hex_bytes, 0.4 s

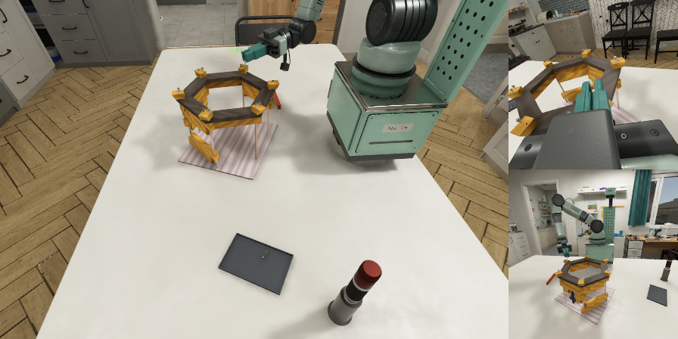R -25 343 831, -82 14 -55, -55 4 83, 6. Camera 584, -1 72 70, 100 1 0

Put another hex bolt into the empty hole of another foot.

7E37F680C800800800FFD
